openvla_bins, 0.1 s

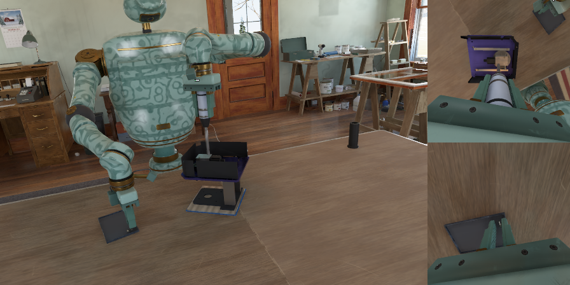R -247 237 900, 9 94 34, 50 25 -83, 14. L -30 -93 954, 8 94 32, -87 -10 48, 36. Base. Camera 537, -9 -94 -34

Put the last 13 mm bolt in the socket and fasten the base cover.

128 128 128 128 128 128 32 128 122 126 128 128 128 61 128 128 128
